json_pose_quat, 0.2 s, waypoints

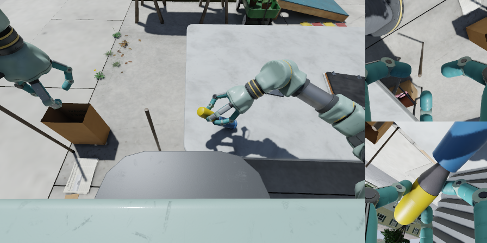R 408 -104 890, -14 70 -70, -96 -26 -6, 42, tips 0 -30 146, 26 16 145, -22 14 144. L 384 347 1029, 0 0 -100, 0 100 0, 44, tips 0 30 133, 26 -15 132, -26 -15 133. Base. Head 0 59. Camera 94 1 1372, 52 0 -86, 0 -100 0
{"right": {"position": [0.408, -0.104, 0.890], "rotation": [0.258, -0.739, 0.550, 0.290], "gripper": 0.042, "thumb": [0.000, -0.030, 0.146], "index": [0.026, 0.016, 0.145], "middle": [-0.022, 0.014, 0.144]}, "left": {"position": [0.384, 0.347, 1.029], "rotation": [0.002, -0.002, -1.000, -0.001], "gripper": 0.044, "thumb": [0.000, 0.030, 0.133], "index": [0.026, -0.015, 0.132], "middle": [-0.026, -0.015, 0.133]}, "base": [0.000, 0.000, 0.000], "head": [0.000, 1.021]}

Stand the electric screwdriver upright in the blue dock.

{"right": {"position": [0.414, -0.123, 0.904], "rotation": [0.296, -0.716, 0.538, 0.332], "gripper": 0.027, "thumb": [0.001, 0.010, 0.123], "index": [0.000, -0.015, 0.123], "middle": [-0.016, -0.011, 0.136]}, "left": {"position": [0.384, 0.347, 1.030], "rotation": [0.002, -0.002, -1.000, -0.002]}}
